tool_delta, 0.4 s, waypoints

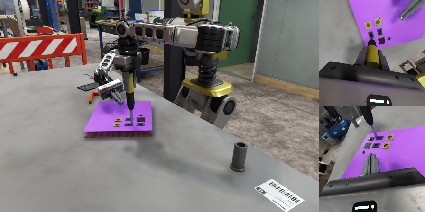R -172 408 1009, 57 37 -73, -82 21 -53, 2. L -111 289 873, 0 100 0, 45 0 89, 30. Base. Camera 485, 0 39 92, 100 0 0

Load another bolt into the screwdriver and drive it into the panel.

R502501504500502499498 L500500504500500500490 B500500500
